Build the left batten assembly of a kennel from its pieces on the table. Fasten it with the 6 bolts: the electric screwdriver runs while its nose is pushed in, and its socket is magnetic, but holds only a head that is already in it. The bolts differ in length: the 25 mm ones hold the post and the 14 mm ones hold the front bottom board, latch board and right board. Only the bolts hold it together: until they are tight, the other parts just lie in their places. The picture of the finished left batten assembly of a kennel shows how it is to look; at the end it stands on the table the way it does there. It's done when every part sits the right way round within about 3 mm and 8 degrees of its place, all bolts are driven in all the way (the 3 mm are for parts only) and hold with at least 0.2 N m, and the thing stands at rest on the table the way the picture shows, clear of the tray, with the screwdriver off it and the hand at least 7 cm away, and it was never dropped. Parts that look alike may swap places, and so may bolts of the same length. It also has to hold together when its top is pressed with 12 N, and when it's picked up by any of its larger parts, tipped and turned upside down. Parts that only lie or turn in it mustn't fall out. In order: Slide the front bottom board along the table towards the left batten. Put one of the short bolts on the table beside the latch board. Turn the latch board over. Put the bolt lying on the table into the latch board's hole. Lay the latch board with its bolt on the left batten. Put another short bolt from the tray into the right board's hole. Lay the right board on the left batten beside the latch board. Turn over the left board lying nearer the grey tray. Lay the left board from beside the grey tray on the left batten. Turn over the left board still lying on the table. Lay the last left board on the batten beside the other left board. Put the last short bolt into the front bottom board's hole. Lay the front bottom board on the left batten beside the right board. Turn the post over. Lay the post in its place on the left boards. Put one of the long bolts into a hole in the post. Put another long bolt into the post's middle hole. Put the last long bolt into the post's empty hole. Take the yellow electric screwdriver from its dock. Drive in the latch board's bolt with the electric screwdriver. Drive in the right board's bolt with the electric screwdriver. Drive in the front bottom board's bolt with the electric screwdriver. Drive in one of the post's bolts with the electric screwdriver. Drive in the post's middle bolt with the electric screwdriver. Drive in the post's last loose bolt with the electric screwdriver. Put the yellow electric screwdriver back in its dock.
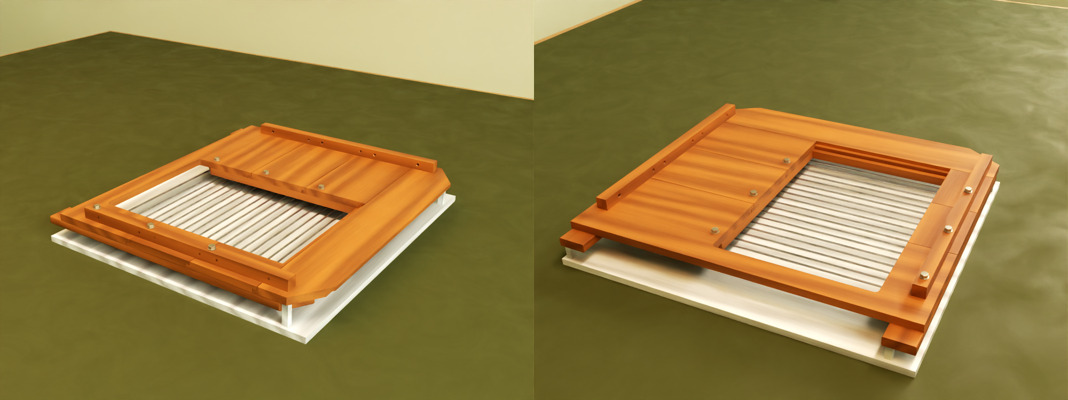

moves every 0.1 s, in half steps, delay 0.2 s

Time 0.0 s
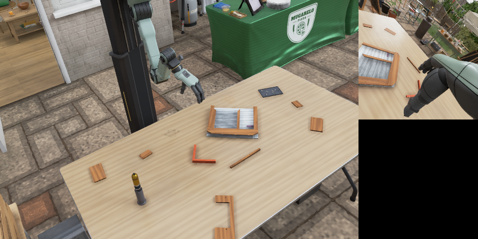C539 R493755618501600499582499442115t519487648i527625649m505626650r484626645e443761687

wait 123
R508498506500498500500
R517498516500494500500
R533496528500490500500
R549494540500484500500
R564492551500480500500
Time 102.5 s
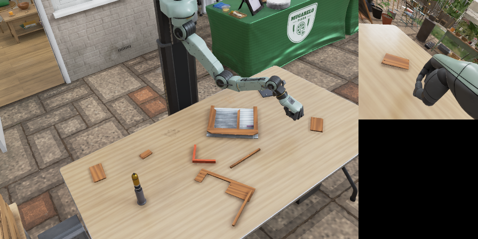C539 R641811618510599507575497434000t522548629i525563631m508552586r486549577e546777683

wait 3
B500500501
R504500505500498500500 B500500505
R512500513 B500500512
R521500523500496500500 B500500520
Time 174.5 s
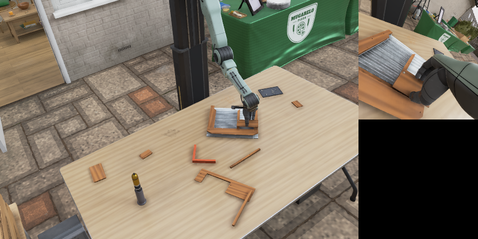C539 R573815624500600498520502598046t519522648i527585650m505589650r484582645e543726669

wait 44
R500502500
R501506502
R503510503500498500500
R504516505500496500500
R501516504
R501510502
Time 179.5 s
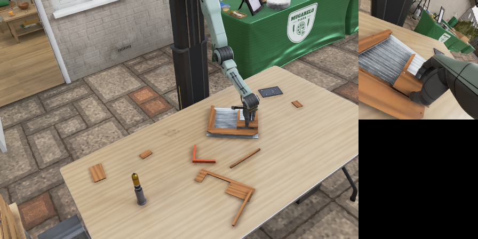C539 R574816624500600498519502598046t519522648i527585650m505589650r484582645e543726668

R501504502
R501502502
hold
hold
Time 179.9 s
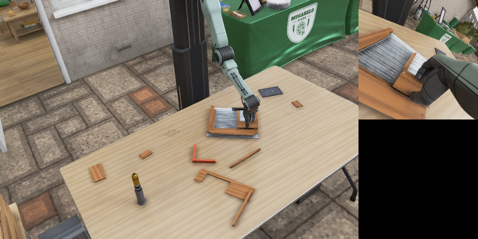C539 R574818625500600498518502598046t519522648i527585650m505589650r484582645e544725667

hold
hold
hold
hold
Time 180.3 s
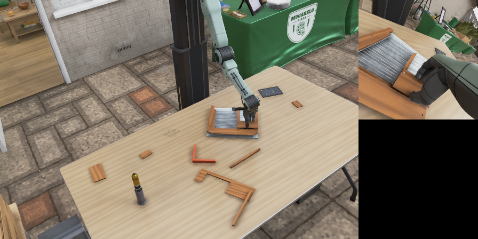C539 R574819625500600498518502598046t519522648i527585650m505589650r484582645e544726667

hold
hold
hold
hold
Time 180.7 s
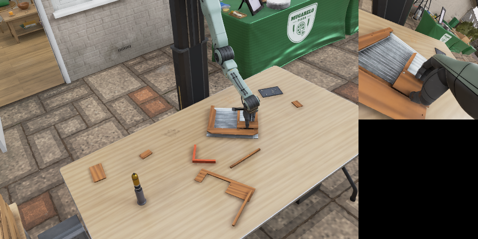C539 R574819625500600498518502598046t519522648i527585650m505589650r484582645e544726668

hold
hold
hold
hold
